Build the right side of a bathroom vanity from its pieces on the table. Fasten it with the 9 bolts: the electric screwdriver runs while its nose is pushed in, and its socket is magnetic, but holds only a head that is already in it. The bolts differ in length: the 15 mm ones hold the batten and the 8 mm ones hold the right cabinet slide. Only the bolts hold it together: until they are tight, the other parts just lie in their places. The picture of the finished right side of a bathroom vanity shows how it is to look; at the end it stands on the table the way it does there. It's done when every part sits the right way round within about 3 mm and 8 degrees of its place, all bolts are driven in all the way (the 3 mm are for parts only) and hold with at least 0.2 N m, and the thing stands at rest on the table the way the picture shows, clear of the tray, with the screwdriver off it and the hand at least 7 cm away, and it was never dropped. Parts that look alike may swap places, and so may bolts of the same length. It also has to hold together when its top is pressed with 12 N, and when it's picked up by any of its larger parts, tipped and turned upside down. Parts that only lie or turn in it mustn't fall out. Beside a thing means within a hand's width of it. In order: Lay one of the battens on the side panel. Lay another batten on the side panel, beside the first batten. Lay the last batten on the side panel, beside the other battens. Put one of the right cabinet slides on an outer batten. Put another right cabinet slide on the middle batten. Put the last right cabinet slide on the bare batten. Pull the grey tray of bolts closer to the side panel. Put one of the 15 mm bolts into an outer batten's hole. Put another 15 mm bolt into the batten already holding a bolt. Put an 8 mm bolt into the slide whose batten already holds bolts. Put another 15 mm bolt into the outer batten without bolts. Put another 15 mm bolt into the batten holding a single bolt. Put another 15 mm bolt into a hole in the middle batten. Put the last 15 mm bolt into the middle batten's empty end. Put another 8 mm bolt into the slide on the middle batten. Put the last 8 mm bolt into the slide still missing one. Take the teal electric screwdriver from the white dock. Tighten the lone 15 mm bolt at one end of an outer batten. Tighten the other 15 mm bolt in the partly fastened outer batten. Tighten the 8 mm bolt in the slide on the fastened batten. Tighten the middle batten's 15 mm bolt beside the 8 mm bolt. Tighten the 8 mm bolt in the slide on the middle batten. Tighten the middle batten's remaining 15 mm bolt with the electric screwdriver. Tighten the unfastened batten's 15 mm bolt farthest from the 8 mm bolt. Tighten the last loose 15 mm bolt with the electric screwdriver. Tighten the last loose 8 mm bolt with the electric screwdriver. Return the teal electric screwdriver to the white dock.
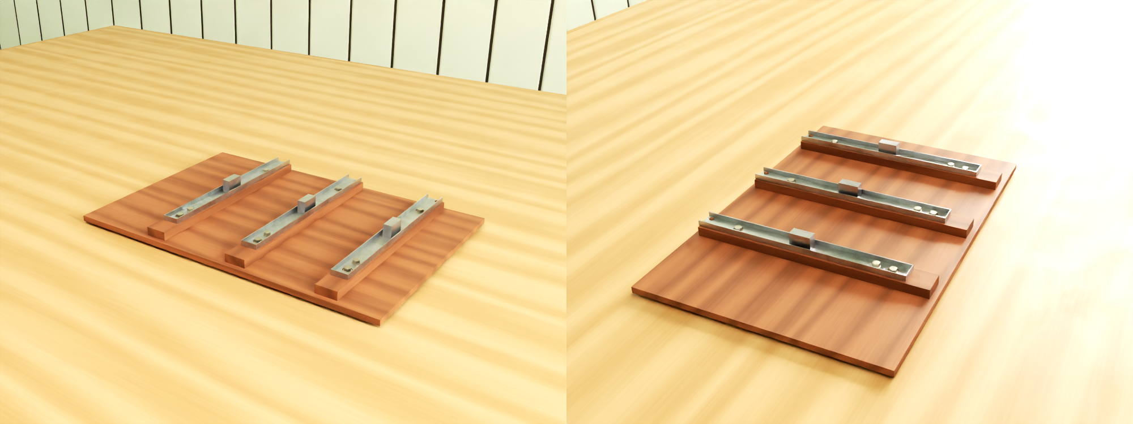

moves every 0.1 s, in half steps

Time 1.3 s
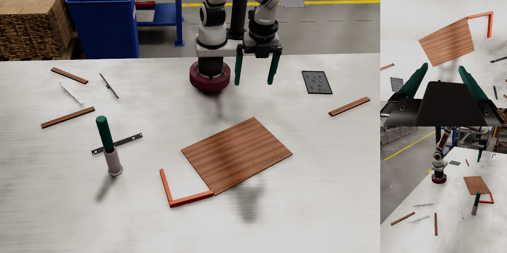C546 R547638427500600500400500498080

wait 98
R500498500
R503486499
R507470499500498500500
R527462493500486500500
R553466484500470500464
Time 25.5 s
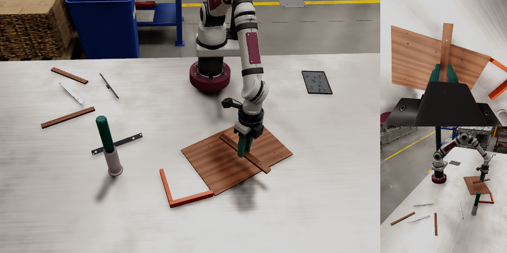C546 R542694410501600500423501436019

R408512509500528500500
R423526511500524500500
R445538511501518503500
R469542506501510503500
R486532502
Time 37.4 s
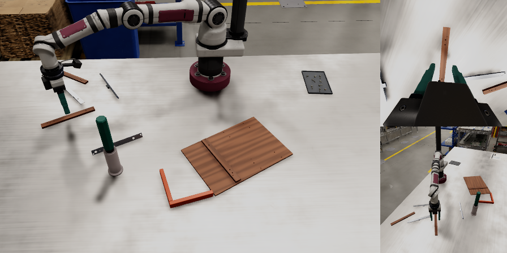C546 R391695465497600498453500588044

hold
hold
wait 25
R500508500
R498522499499500502500
R498534499
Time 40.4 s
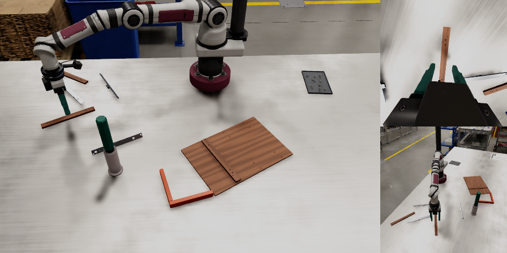C546 R391696465496600498453500588044

R497542497499500502500
R499542497499500502500
R499534497
R498522499
hold
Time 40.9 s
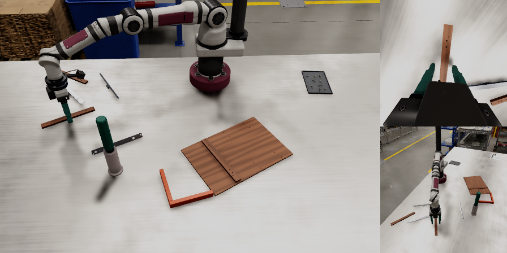C546 R390706464495600498453500588044

hold
hold
R500500500500500500460
R500500500500500500460
R500500500500500500460
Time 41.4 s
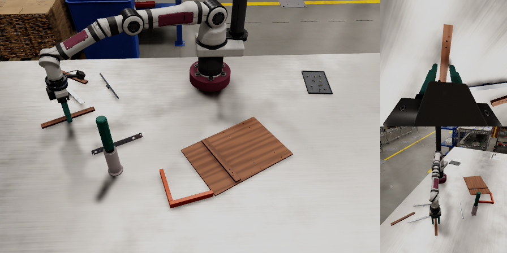C546 R390706464495600498453500588024

R500500500500500500469
hold
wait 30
R500494500
R502478501
R504458500499498502500
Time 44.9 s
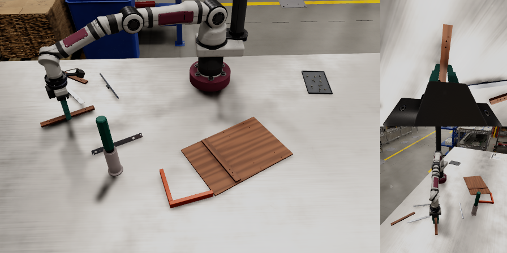C546 R390704464495600497452500588019

R509436491
R518424480500494500500
R533424464502488501500
R547434453502482501500
R565454443501480498500
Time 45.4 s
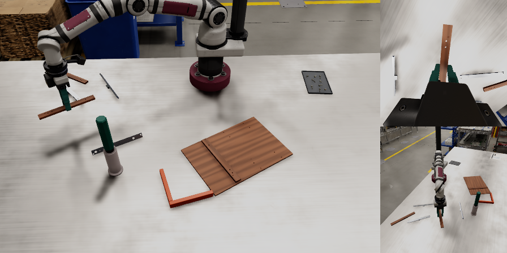C546 R398686456493600497444498583019

R579470441501478498500
R586480444501476498500
R588484450501476498500
R593486458500478496500
R596486466502478496500
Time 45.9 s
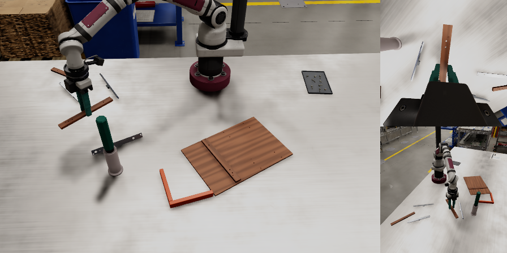C546 R417681444494600496430498571019

R599486470501476498500
R600486472501476498500
R601490475500476496500
R601494479500476496500
R600496481501474498500
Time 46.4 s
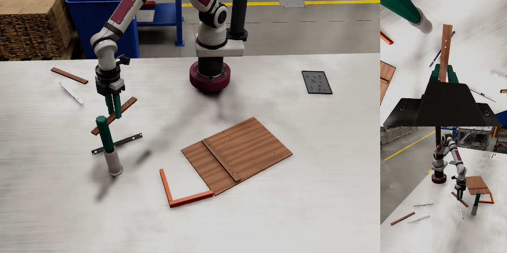C546 R445678437495600495415498553019

R600496481501474498500
R601500484502474496500
R603504485500472496500
R604506483499470497500
R606506479499470497500
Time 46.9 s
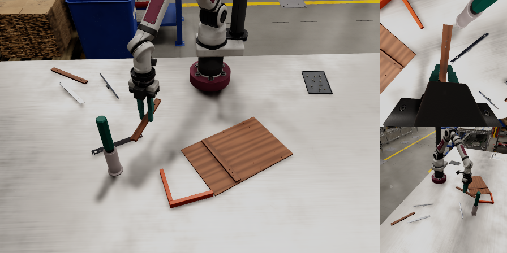C546 R471678432496600494405498531019

R605508477502470496500
R601510475502470496500
R599512474499468497500
R599512474499468497500
R598514476499468497500
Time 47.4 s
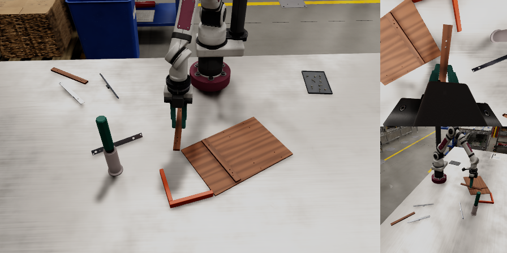C546 R497681426498600494400498504019

R599516479502466496500
R601514479499466497500
R602512482499466497500
R603512489499466497500
R603512495502468496500
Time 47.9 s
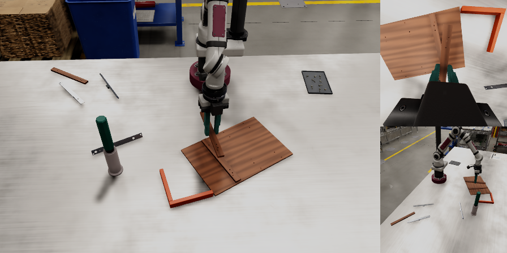C546 R523684422500600494403499474019

R601514499502468496500
R596518501499468497500
R582532504499472497500
R566546505499478497500
R546558505501486498500
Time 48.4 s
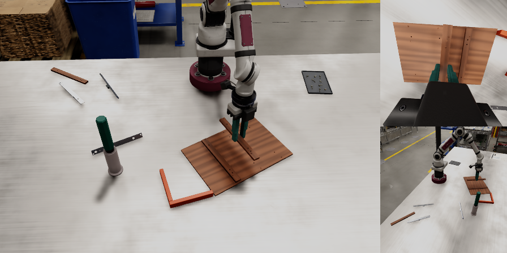C546 R543692423502600495412499452019

R528560506501492498500
R515554505
R505540502
R502520501498498499500
hold
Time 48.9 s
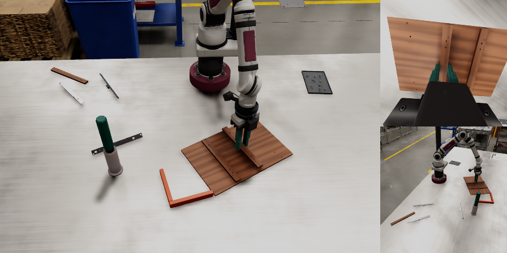C546 R546702424503600495414500450019

hold
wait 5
R501502498
R501508498
R501512498
R501510498
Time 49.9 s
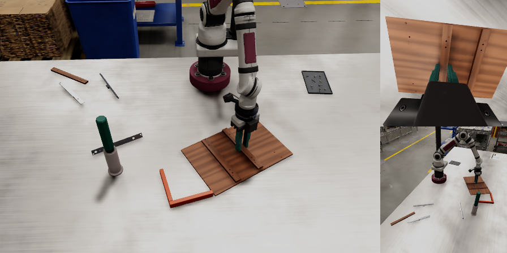C546 R546704424503600495414500449019

R501506498
R500506500
R499506502
hold
R500502500
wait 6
R501500498500500500515
R501500498500500500513
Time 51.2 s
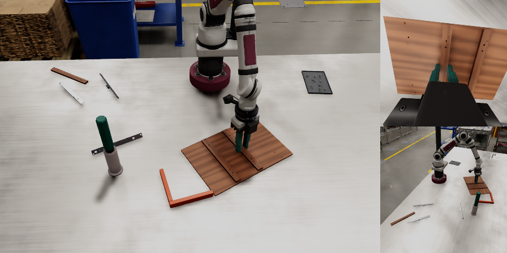C546 R546704423503600495414500450019

hold
hold
hold
hold
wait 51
R500498500
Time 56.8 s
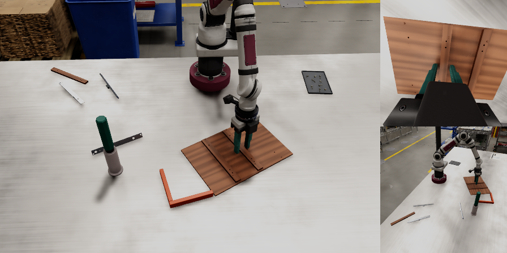C546 R546704423503600495414500450032

R500482500
R499464502500502500500
R487440499500506500500
R469422495500512500512
R442426492500522500500
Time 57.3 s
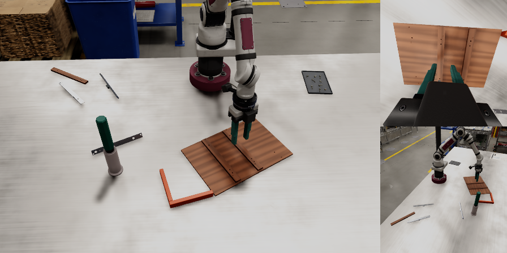C546 R542691423503600494411500455043

R421442491500532500500
R406464495500540500500
R400478499500542500500
R396488508499542502500
R392490516499544502500
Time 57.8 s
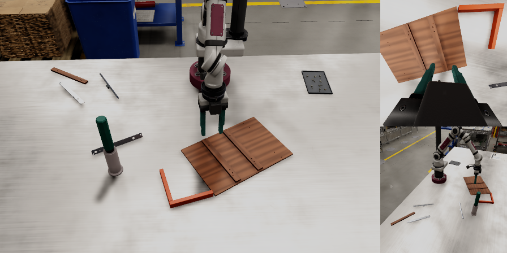C546 R518683423502600493401501488044

R393492520499544502500
R395494519499544502500
R396490526501544503500
R398486533501544503500
R400486538499544502500
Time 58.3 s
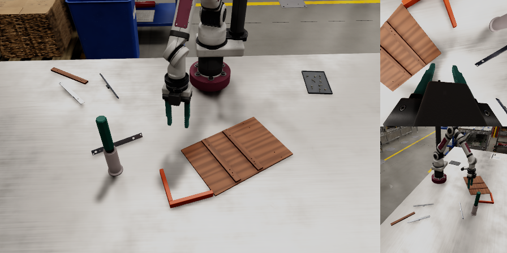C546 R494681429499600492403501523044

R400490543499546502500
R404492549501546503500
R407492553501544503500
R406490554501542503500
R402488557499544502500
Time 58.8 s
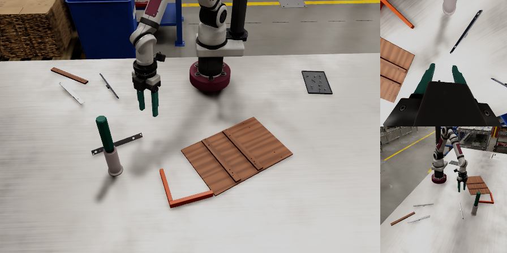C546 R470678441497600492418502558044

R403490555498544504500
R404494554501542503500
R404494554501542503500
R404492554501542503500
R408492555501540503500
